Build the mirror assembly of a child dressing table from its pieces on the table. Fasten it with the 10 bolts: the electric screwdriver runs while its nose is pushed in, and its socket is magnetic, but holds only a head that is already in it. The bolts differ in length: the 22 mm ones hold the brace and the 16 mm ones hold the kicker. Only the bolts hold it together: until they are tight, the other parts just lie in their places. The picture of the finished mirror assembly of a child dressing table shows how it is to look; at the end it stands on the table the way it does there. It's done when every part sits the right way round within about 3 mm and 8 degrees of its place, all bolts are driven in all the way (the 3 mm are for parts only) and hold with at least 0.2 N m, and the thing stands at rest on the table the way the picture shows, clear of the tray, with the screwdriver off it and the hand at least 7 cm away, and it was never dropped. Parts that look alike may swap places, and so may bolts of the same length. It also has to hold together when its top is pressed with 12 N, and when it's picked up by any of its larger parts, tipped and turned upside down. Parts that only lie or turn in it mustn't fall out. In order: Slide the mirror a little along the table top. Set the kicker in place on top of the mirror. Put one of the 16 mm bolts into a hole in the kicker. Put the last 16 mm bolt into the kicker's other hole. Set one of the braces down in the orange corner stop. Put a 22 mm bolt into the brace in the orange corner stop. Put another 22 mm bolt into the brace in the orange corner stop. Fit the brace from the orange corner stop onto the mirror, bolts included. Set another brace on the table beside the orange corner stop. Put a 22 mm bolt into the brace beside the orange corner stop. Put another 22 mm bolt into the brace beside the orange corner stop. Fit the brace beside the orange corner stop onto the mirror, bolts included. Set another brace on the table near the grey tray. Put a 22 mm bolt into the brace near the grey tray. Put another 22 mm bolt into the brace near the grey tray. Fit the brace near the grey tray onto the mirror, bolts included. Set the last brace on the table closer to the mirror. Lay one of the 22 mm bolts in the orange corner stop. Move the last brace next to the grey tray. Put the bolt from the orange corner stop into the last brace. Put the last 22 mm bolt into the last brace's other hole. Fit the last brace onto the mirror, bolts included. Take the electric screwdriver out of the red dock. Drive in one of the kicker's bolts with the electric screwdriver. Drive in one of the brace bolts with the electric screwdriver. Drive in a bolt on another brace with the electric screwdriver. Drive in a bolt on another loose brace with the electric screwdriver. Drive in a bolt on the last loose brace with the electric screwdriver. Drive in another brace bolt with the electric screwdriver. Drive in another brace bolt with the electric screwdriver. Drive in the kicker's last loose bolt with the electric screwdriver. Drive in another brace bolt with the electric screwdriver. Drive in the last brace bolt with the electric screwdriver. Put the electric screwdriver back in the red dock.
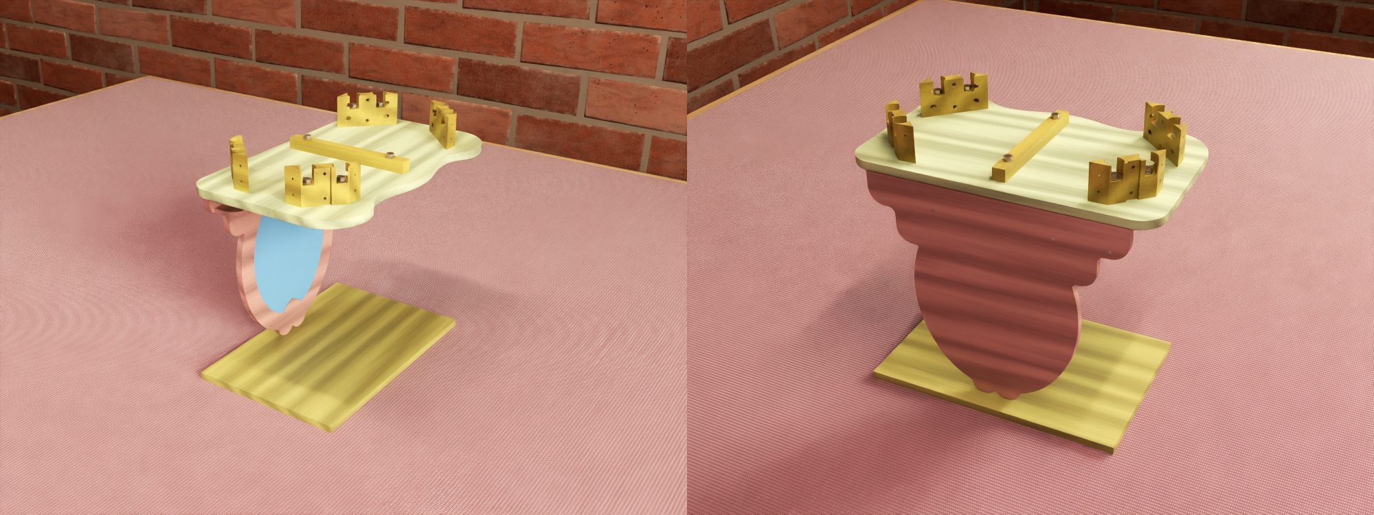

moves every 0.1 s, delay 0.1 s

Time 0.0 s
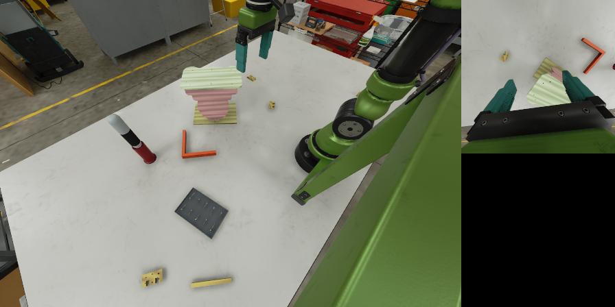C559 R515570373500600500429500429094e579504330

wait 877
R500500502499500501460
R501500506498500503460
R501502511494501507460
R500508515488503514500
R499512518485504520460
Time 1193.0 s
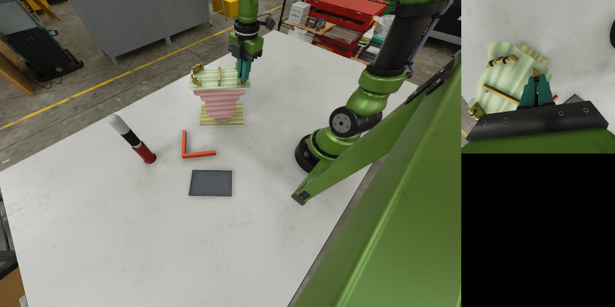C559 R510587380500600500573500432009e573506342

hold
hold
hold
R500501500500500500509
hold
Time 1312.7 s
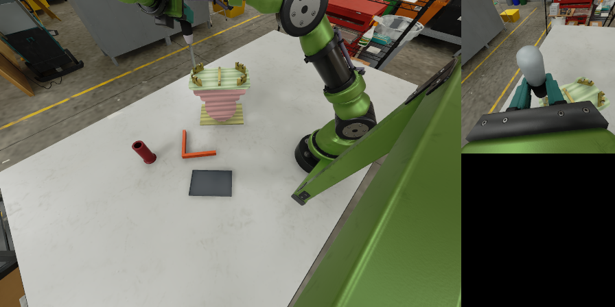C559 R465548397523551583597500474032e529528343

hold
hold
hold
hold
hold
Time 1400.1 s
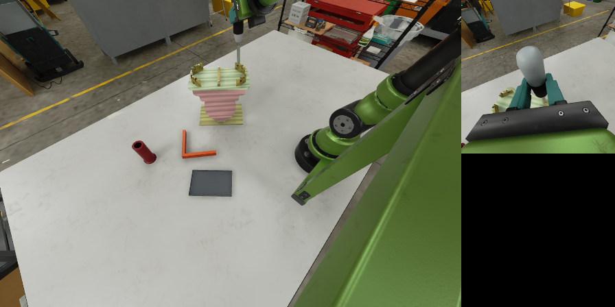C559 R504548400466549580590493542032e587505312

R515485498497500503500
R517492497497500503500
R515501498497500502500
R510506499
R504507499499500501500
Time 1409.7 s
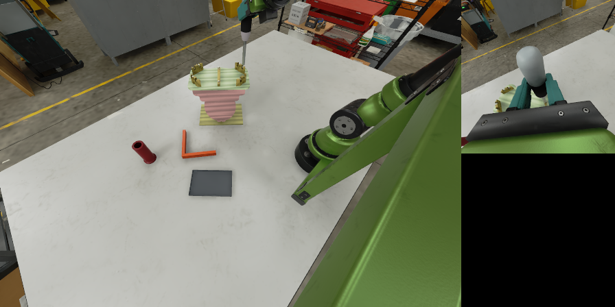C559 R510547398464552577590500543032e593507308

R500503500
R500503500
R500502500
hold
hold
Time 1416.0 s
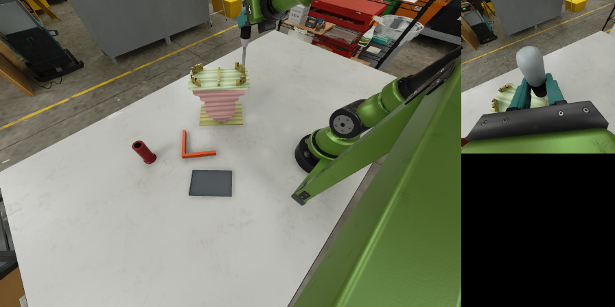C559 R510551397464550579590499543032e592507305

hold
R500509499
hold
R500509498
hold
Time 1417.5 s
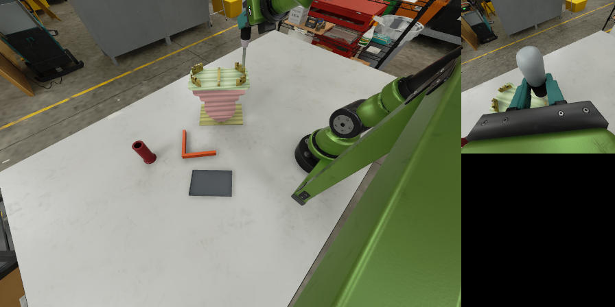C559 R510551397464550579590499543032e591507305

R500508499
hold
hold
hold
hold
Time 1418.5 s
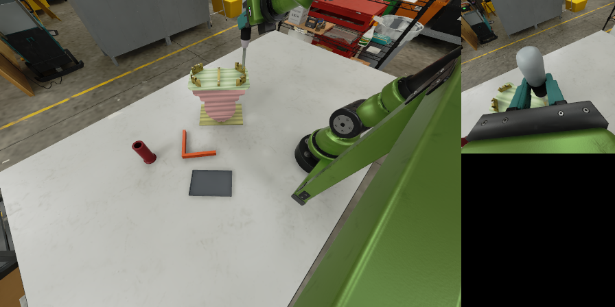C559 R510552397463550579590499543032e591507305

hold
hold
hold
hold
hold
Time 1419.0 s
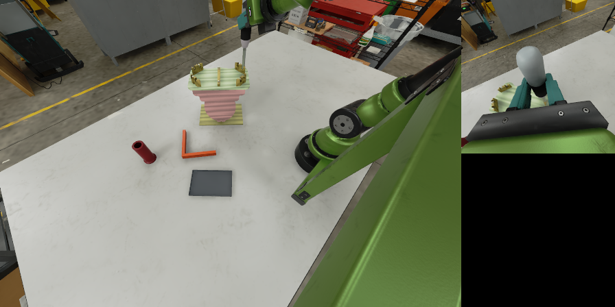C559 R510552397463550579590499543032e591507305

hold
hold
hold
hold
hold
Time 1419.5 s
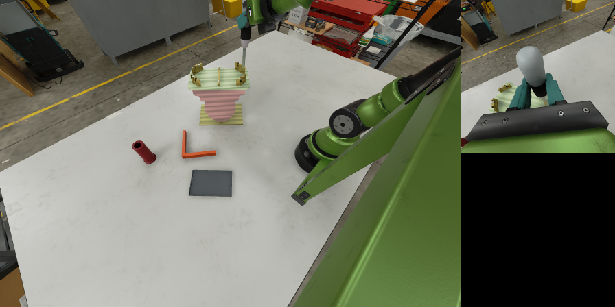C559 R510552397463550579590499543032e591507305

hold
hold
hold
hold
hold
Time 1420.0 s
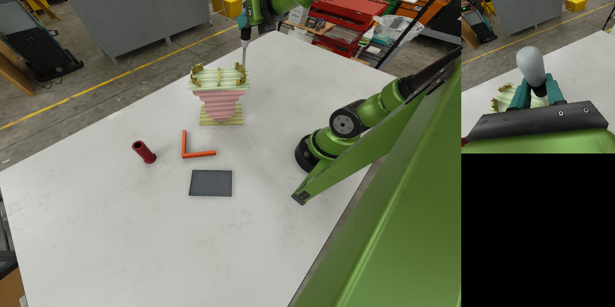C559 R510552397463550579590499543032e591507305

hold
hold
hold
hold
hold
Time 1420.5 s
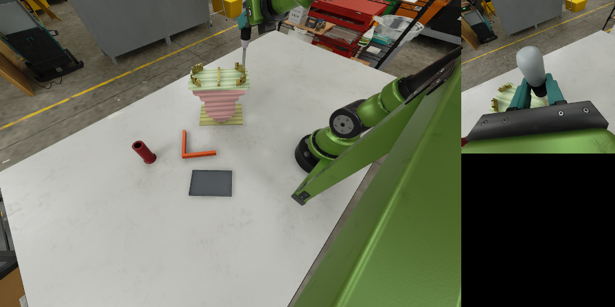C559 R510552397463550579590499543032e591507305

hold
hold
hold
hold
hold
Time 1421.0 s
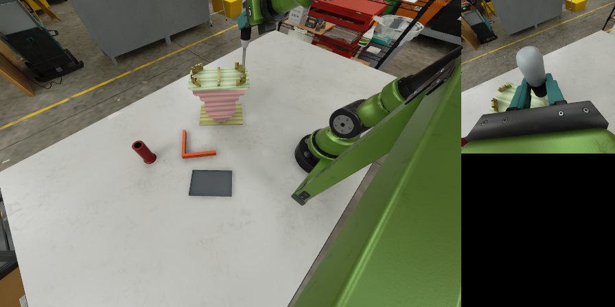C559 R510552397463550579590499543032e591507305

R498506498498500499500
R493502496502500495500
R489499494505500492500
R489500492507500491500
R490502491508500492500
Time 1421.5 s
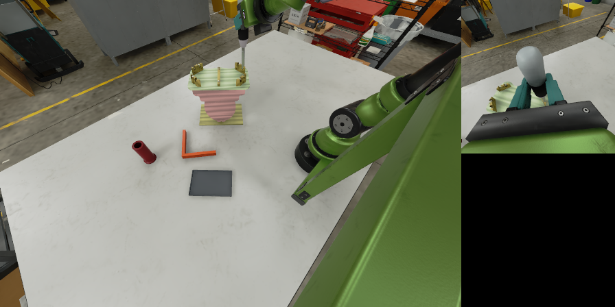C559 R507551395468548581590489542032e589507306

R491502491508500493500
R493502493506500494500
R496501497
hold
R501499501500500501500
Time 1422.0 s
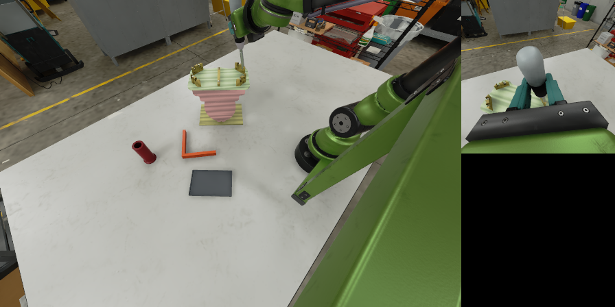C559 R503551391473543586588476540032e586506307

R502498502499500502500
R502498502498500503500
R502497503498500503500
R503497503498500503500
R504496503498500503500
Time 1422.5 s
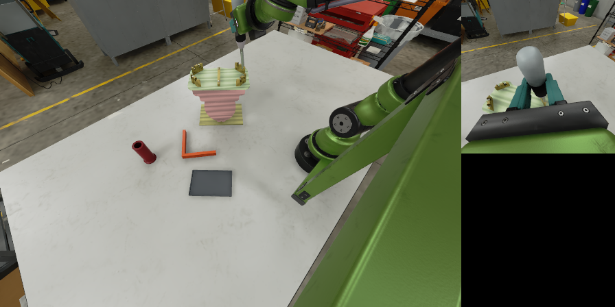C559 R505551393471545584589481541032e587506307

R503497503498499502500
R503497503498500502500
R503498503499500502500
R503498503499500502500
R504499503498500502500
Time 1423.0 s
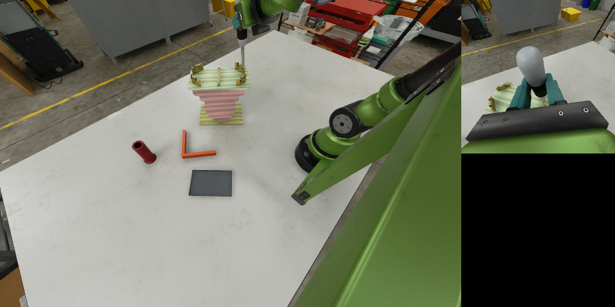C559 R506550394469547582590486542032e588507306

R503498503498500503500
R503497503498500503500
R502497503498500502500
R501498502499500502500
hold
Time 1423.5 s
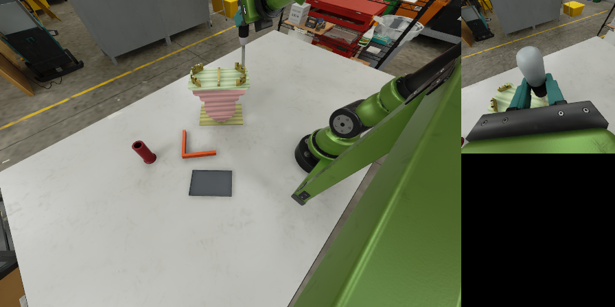C559 R508549396467550580590492542032e590507307

hold
hold
hold
hold
hold
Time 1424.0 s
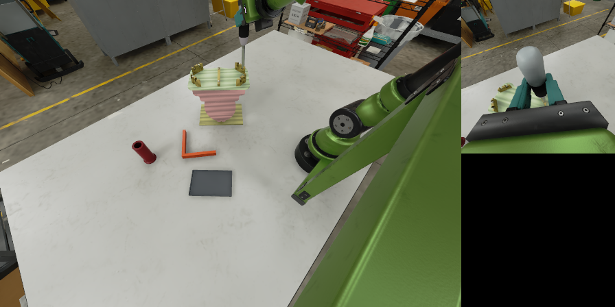C559 R508549396466550580590493542032e590507307

hold
hold
hold
hold
hold
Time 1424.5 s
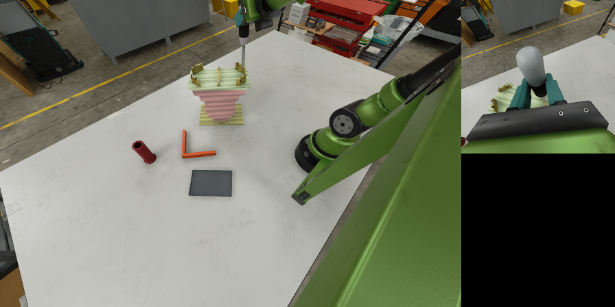C559 R508549396466550580590493542032e590507307

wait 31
R500496500
R501491499501501500500
R502489499500507501500
R503491499500514501500
R504493498499520502500
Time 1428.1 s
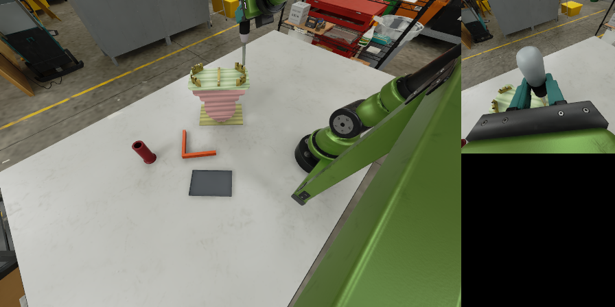C559 R508547396470550581592493539032e590507307

R504493497499524502500
R504493495500524502500
R503494494500523502500
R502494493499521502500
R501494492499519502500
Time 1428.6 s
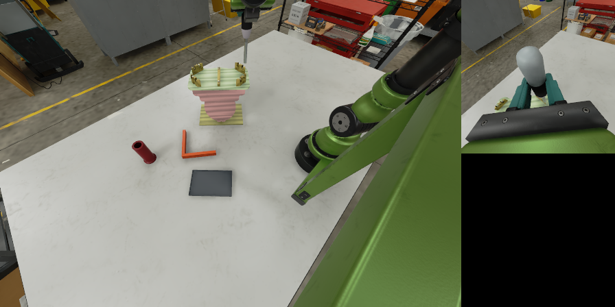C559 R510543393503550586600497498032e581504316

R501494490500517501500
R500495489500516501500
R498496486500515501500
R496497481500514501500
R494500478500510500500
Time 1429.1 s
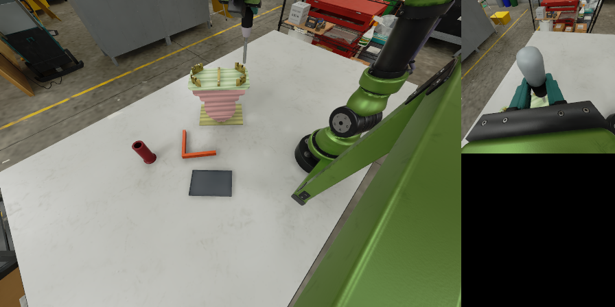C559 R510540388529552581594500466032e572506339

R493505479
R494508485500501500500
R497509493
R499507498
hold
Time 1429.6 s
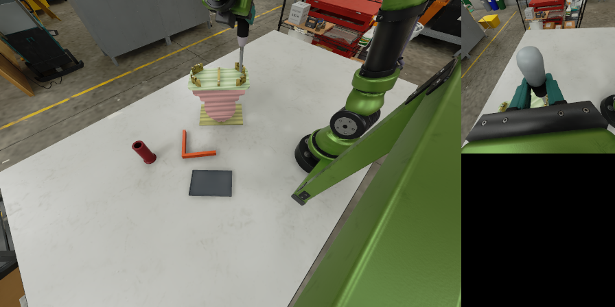C559 R508543379536552577591501458032e564508342

hold
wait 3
R500499500500500499500
hold
R500500499500500500500
hold
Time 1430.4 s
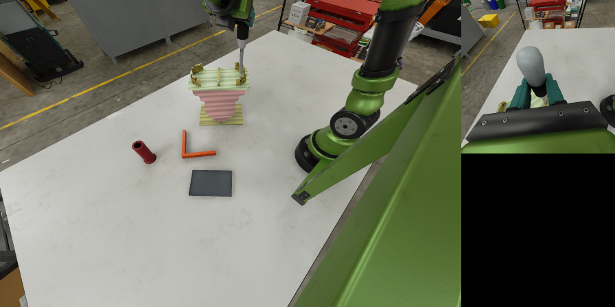C559 R508544379536552577591500458032e564508342

hold
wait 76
R500501500
R500504500
R500506500
R500506500
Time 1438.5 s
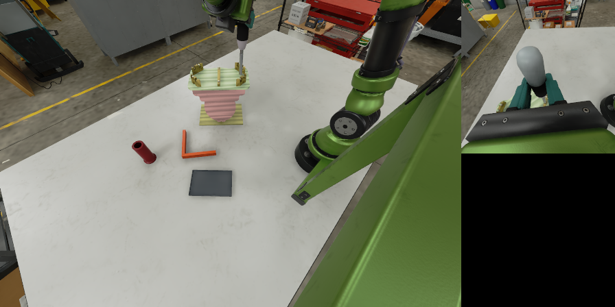C559 R508545379536552577591500458032e564508342

R500505499
R499504499
R499502500
R500502500e499501505
hold
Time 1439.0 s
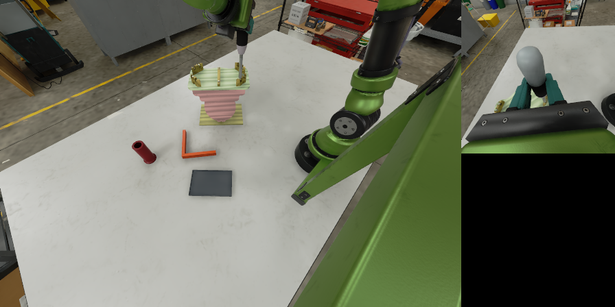C559 R507548379536552577591500458032e563508343

R500501500
hold
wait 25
R500500500
R501502499
R501505499
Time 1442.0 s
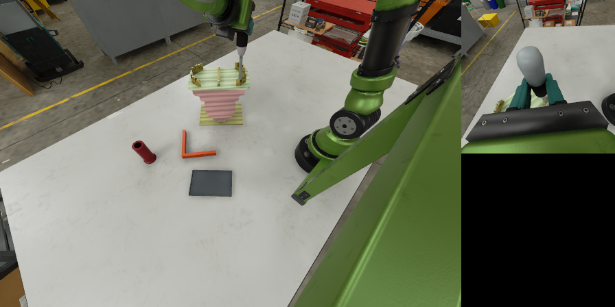C559 R507548379536552577591500458032e563508345

R501505498
R501505498
R501505499
R500505499
hold
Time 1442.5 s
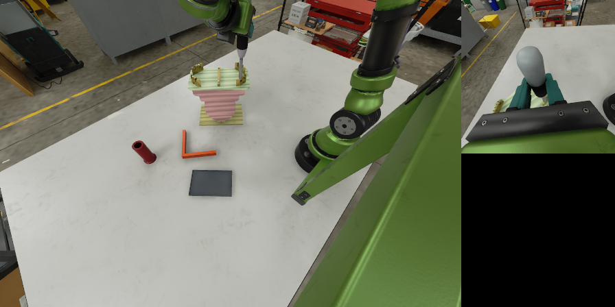C559 R508550378535552578591501458032e563508345

R500504500
R500504500
R500504500
R499504500
hold
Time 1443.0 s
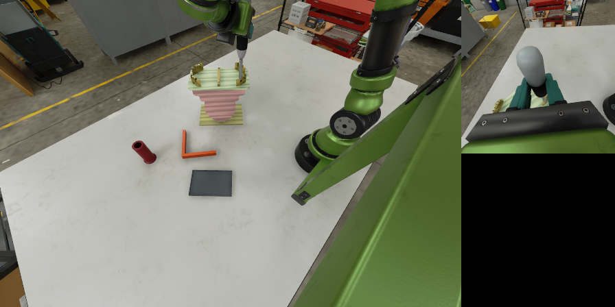C559 R507550378536551578591501458032e563509345

R500504501
hold
R500504501
hold
R499504501
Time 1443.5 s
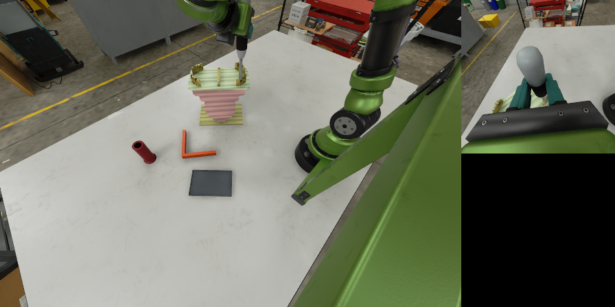C559 R507550378536552578591500458032e563509345

hold
R499504501
hold
hold
R500504501
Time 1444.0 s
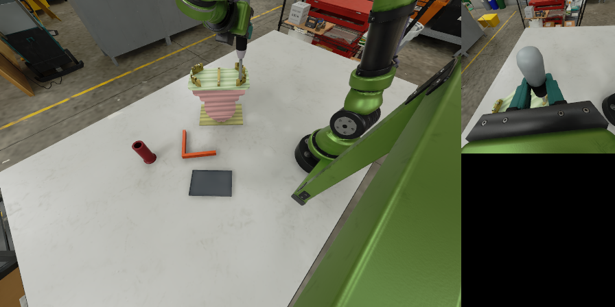C559 R507551378536552578591499458032e562509345

R499504501
R499505501
hold
hold
hold
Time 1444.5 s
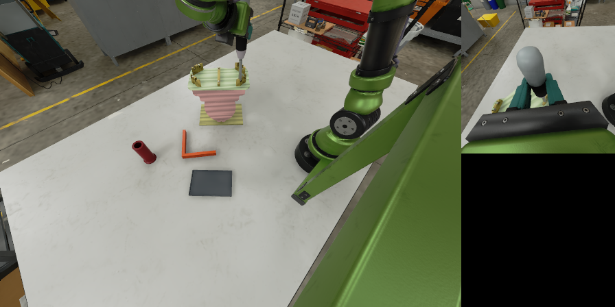C559 R507551378536552578591499458032e562509345

hold
hold
R500505501
hold
hold
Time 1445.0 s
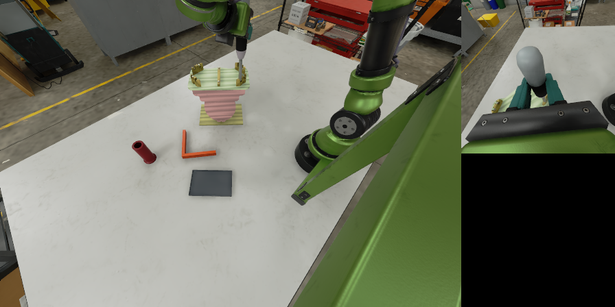C559 R507551378536552578591499458032e562509345

R499505501
hold
hold
hold
R499505501
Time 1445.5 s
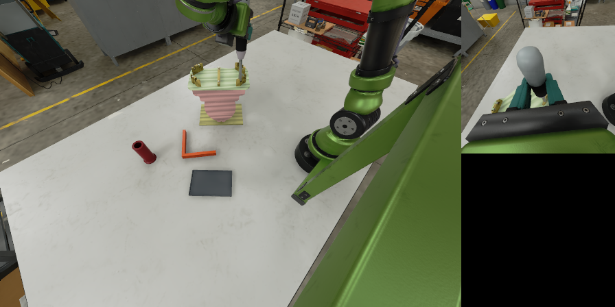C559 R507551378536552577591499458032e562509345

hold
hold
hold
hold
hold
